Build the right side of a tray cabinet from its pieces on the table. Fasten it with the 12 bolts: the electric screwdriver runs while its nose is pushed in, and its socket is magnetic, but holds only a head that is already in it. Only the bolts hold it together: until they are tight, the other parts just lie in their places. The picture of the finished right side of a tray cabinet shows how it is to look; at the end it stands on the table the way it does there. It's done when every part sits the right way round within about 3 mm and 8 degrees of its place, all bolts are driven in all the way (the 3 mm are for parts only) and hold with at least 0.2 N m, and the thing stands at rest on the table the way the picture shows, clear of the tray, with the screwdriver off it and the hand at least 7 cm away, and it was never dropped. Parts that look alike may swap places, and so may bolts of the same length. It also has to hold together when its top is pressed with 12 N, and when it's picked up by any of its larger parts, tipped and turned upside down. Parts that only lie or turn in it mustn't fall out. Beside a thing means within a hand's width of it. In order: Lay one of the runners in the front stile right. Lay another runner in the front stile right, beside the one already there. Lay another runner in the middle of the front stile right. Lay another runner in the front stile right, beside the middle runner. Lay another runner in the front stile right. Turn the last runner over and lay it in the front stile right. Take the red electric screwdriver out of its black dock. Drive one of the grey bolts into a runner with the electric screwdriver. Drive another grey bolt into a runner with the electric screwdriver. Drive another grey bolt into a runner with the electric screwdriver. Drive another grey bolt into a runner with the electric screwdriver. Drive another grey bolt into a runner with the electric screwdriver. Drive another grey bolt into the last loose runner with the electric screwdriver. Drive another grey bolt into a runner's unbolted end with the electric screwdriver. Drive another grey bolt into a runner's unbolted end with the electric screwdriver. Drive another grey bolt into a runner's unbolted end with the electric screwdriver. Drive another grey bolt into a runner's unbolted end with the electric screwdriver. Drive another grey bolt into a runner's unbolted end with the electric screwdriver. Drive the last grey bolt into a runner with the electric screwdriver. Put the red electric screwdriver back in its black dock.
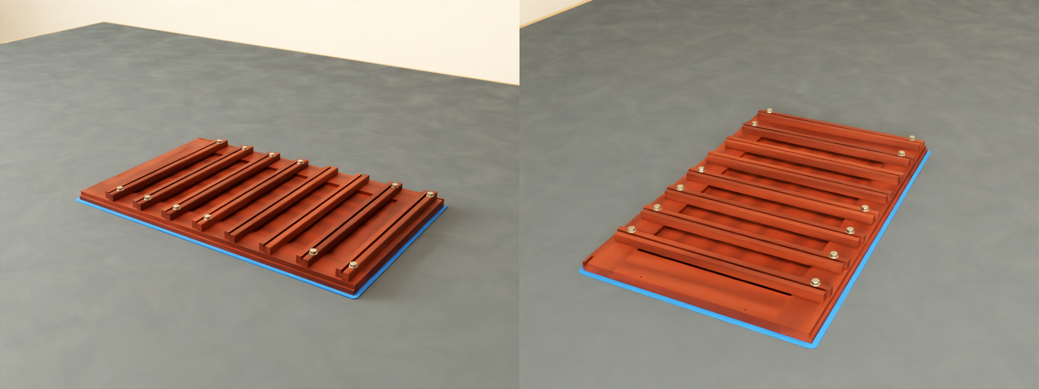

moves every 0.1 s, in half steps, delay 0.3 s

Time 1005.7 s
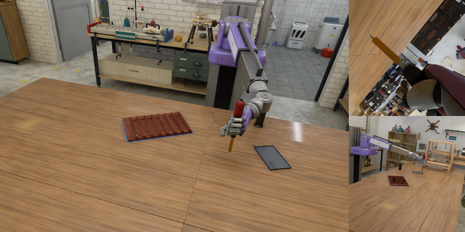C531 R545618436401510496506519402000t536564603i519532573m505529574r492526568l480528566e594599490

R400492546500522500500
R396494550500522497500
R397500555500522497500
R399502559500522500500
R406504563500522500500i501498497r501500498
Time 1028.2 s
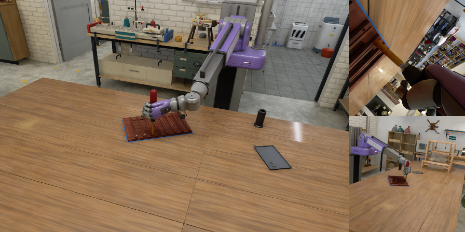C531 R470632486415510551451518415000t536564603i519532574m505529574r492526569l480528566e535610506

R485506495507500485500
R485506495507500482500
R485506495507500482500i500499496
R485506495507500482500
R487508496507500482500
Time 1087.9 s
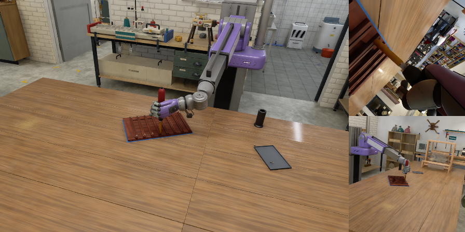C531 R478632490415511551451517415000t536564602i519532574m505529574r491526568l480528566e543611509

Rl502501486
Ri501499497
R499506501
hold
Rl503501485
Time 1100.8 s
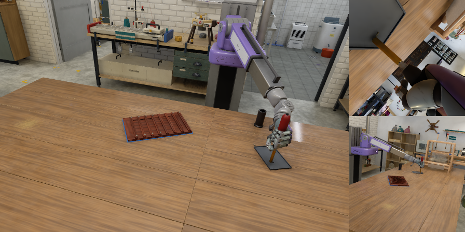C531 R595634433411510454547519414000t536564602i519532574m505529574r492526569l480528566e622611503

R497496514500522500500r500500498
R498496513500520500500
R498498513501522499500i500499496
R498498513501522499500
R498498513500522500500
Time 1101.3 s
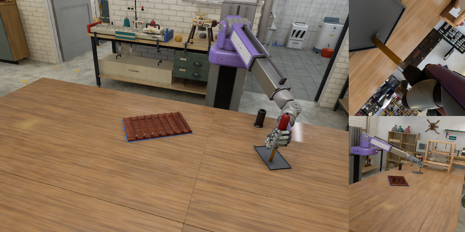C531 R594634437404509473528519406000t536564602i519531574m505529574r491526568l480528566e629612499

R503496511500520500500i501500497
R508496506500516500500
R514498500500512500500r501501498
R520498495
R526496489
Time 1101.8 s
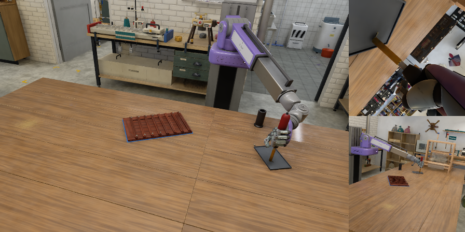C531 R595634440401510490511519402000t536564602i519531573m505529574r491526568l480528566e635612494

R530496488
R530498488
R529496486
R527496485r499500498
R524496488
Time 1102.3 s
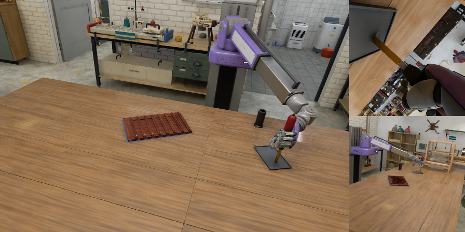C531 R600633438401509494508519402000t536564602i519532573m505529574r492526568l480528566e640612491

R517498492
R510498493500494497500
R507498493500488497500
R504498493500482500500
R503498492500480500500i501499497
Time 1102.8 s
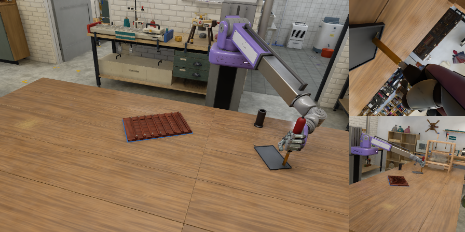C531 R606634435401509494507519402000t536564602i519532573m505529574r491526568l480528566e645612487

R503498492499480499500
R504498493499480499500
R504498493500480500500r500499499
R504498493500480500500
R503496492499480499500
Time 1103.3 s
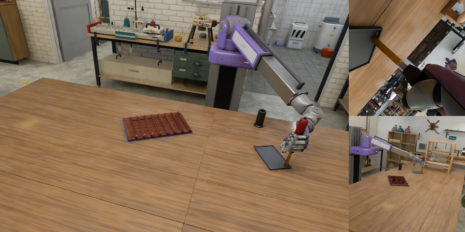C531 R608634432402510481521519404000t536564602i519532574m505529574r491526568l480528566e643612491

R504496493499480499500r500500498
R503496497500486500500
R503496500500492500500
R499492501
R499488501
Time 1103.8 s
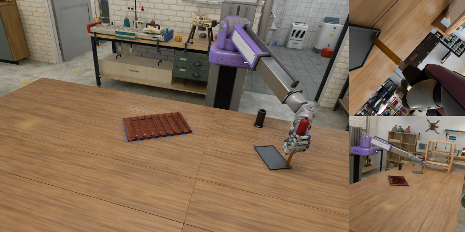C531 R610634429407510464537519409000t536564602i519532574m505529574r492526569l480528566e638612494

R506486503
R513486504
R518488505
R517490503l503501485
R511494503
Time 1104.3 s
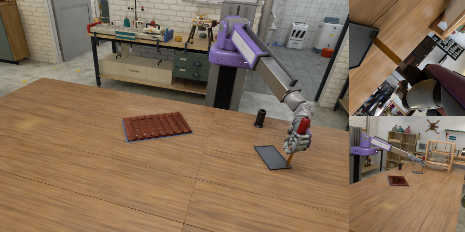C531 R610632429408509461540519410000t536564602i519532574m505529574r492526568l480528566e638611495

hold
Rl502501485
hold
hold
Ri502499496
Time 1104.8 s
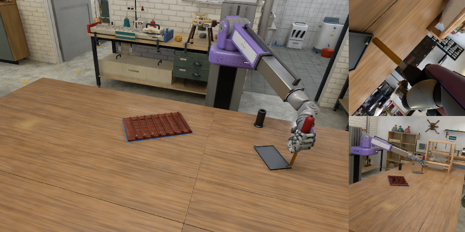C531 R614631429408509461540519410000t536564602i520531574m505529574r492526568l480528565e641610496

Rr500501498
hold
hold
hold
Ri501499496l502501486
hold
hold
Ri500499496r500500499
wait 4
Rr500499498
hold
hold
hold
R496496501l501501486
R486496500499494499500
R476498498499488499500i501499497
R466500499501484499500
R469502499501486499500
R479506501r499500499l502502486
R493508501500496497500
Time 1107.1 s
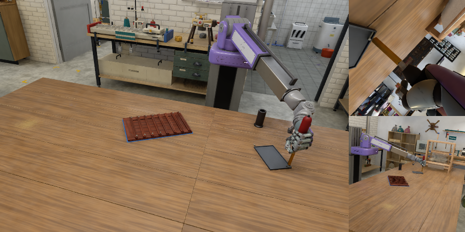C531 R610632428411509455545519413000t536564602i519531573m505529574r492526568l480528566e635610497

R504506501
R508502500r500501498
R508498500
R507496502
R506490503
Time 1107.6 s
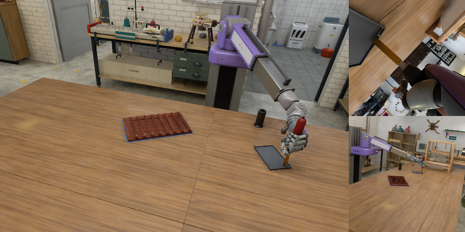C531 R608634428413509452549519415000t536564602i519531573m505529574r491526569l480528566e631612498

R507486502
R510484502
R511488500r500500498
R513490502
R513492502
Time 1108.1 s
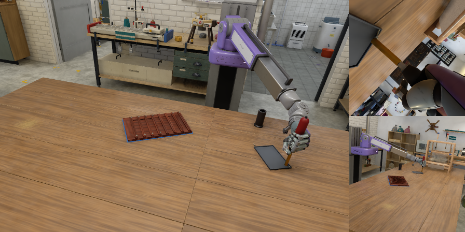C531 R610632427413509452549519415000t536564602i519531574m505529574r491526568l480528566e633610498

R511492500t498503499
hold
R501494499t498504499
R500492500t498502499r500499498l502501486
R499488499
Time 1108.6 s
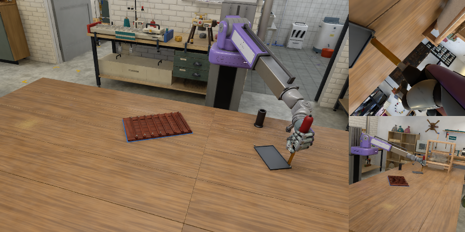C531 R613631427413510452549519415000t536564602i519531574m505529574r491526568l480528566e636609497

R500488500t499501499
hold
R499494501500500500500
hold
hold
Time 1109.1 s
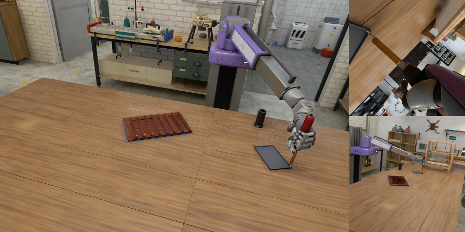C531 R613629426413510452549519415000t536564602i519531574m505529574r492526568l480528566e636608497

hold
hold
Rr500500498
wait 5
R500496503i501499496
R501496504
R503496506
R504498504
R504498504
hold
hold
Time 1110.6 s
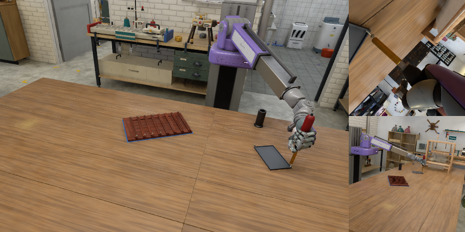C531 R614629427413509452549519415000t536564602i519531573m505529574r492526568l480528566e637608497

Rr500501498
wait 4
Rl501501485
hold
Rr500500499
Rl502501485
Rr500499499
R499498501
R499500501
hold
R499500501
R499500501r499500498
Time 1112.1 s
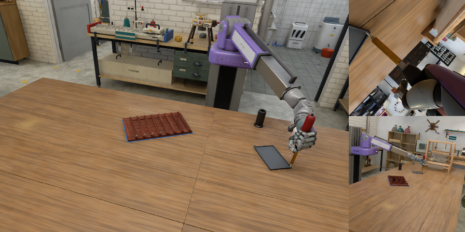C531 R614630427413509452549519415000t536564602i519531573m505529574r492526569l480528566e637609497

R499502501
hold
R500500503
R500500503r500500498
hold
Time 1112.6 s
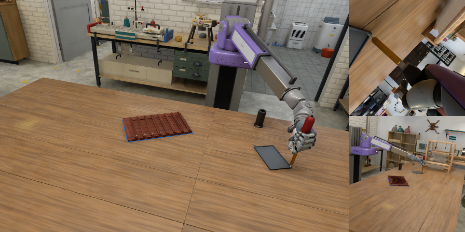C531 R614631427413509452549519415000t536564602i519531573m505529574r491526568l480528566e637610497

R499500501i500499497
hold
hold
hold
hold
hold
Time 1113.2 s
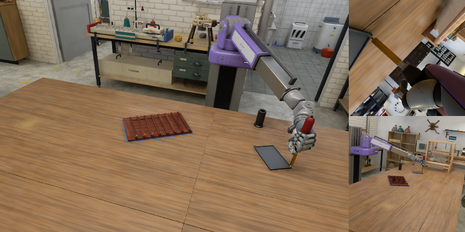C531 R614631427413510452549519415000t536564602i519531573m505529574r491526568l480528565e637610497

hold
Rr501500498
Ri501499497
hold
hold
R499496501
R497490503
R496486501r500500498
R493486501
R493488501r499500498l502501485
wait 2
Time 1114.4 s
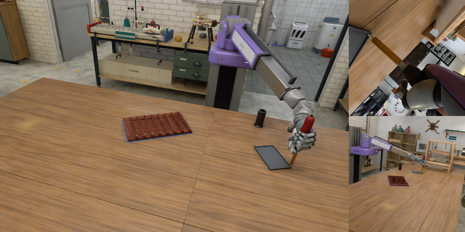C531 R614630426413509452549519415000t536564602i519531574m505529574r492526568l480528566e636609497

hold
hold
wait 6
Ri501499497
R499494501
R499488501
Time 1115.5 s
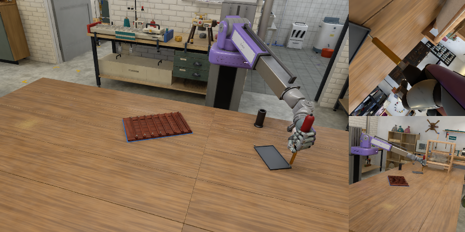C531 R613629426413509452549519415000t536564602i519531574m505529574r491526568l480528566e636608497

R490480504501502499500r500501499
R470474507501508499500
R446472513499512499500
R422474520499518499500
R408478525500520500500r500500498
R402480531501522499500
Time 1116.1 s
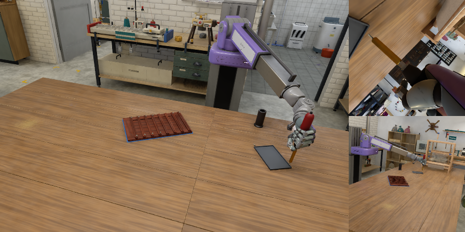C531 R611627427412509454547519414000t536564602i519531574m505529574r492527568l480528566e635606497

R403482535500524497500
R405482536499524499500
R403482538500524500500r500499498
R402482539500524500500
R402482542501524499500
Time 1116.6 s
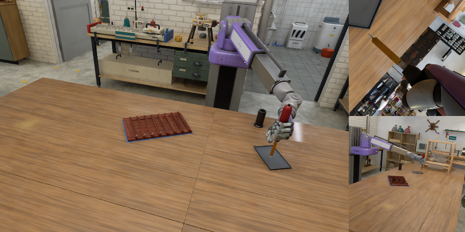C531 R587622434405510471530518407000t536564602i519531574m505529574r492527568l480528566e620601499

R403484546501526499500
R406484549500526500500
R411486552499526499500
R413488554499524499500
R416494556500524500500
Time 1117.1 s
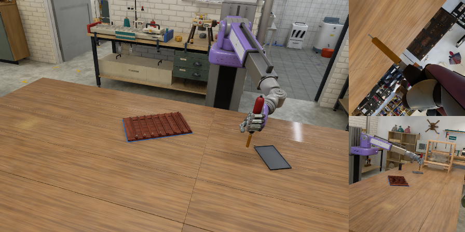C531 R565619444401510489513519403000t536564602i519531574m505529574r492526568l480528565e608598501

R415498559500526500500
R415500559499526499500
R416500556499526499500r500500499
R418504562501526499500
R420506566501526499500
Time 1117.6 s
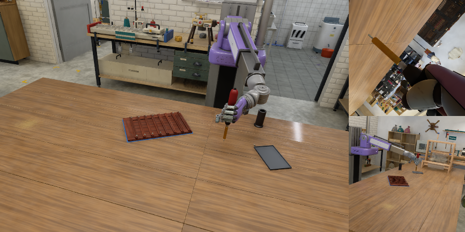C531 R543617458401509509492518402000t536564602i519531574m505529574r492526568l480528565e594597505

R422506569499524499500
R422504569499524499500
R428506572500526500500
R432510574500526500500
R441514574499526499500
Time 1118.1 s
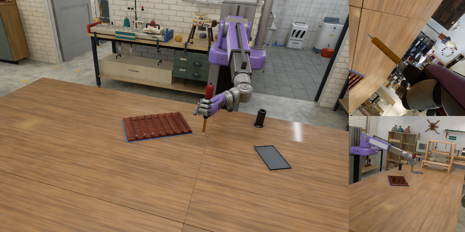C531 R521619476406509532470518406000t536564602i519531574m505529574r492526568l480528565e578599510

R454516564499522499500
R471518542500514500500
R485520522500508500500
R494516508
R499512504
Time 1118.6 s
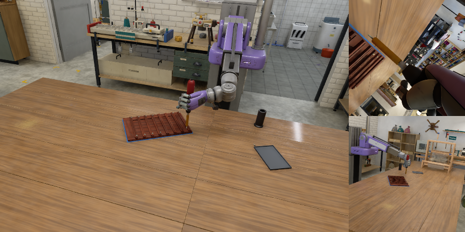C531 R507622493414509550452518414000t536564602i519531574m505529574r492526568l480528565e568602516

hold
hold
hold
Rr499500498
R499498501497500497500
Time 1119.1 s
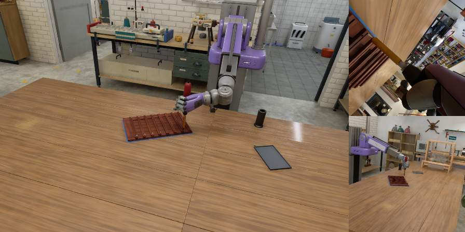C531 R506626495415509552450518415000t536564602i519531574m505529574r492526568l480528565e567605516

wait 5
R500496503r500500498l502501486
hold
hold
hold
hold
R499498504500500500500
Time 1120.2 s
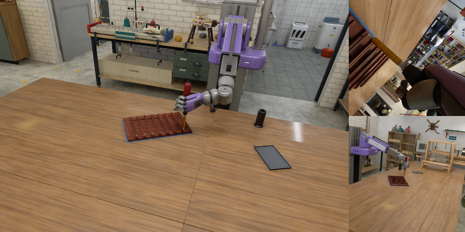C531 R506626495415510552450518415000t536564602i519531574m505529574r491526568l480528565e567605516

R497498508
R496498513500500500500r501500499
R496498513500500500500
R497498508
hold
R500498503
Ri501500496
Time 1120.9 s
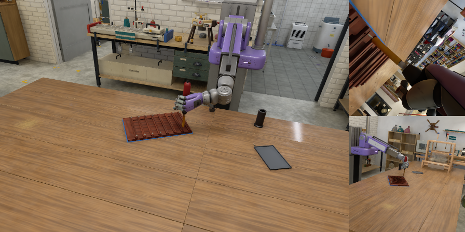C531 R505626497415509552450518415000t536564602i519531574m505529574r492526568l480528566e567605517

Rr499500498
hold
hold
Ri501499497
hold
hold
R500500503
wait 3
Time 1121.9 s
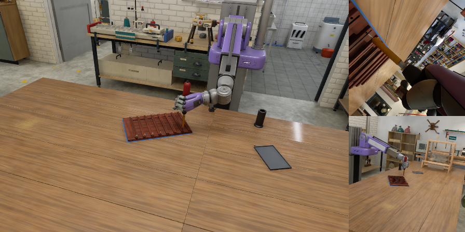C531 R505626497415508552450518415000t536564602i519532573m505529574r492526568l480528566e567605517

R499498501
R499500501
hold
Ri501498497
R500498503
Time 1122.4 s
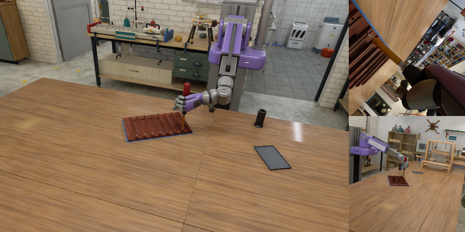C531 R505627497415508552450518415000t536564602i519532573m505529574r492526568l480528566e567606518

hold
R500500503
hold
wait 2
R499498501
R499500501i500499496
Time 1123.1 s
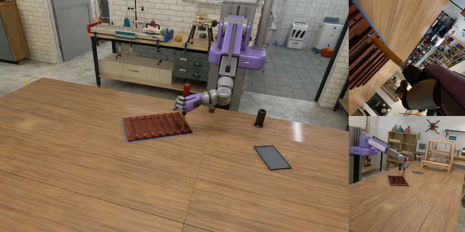C531 R505627497415508552450518415000t536564602i519531574m505529574r492526568l480528566e567606518

hold
hold
hold
R501500501
Ri501500497
hold
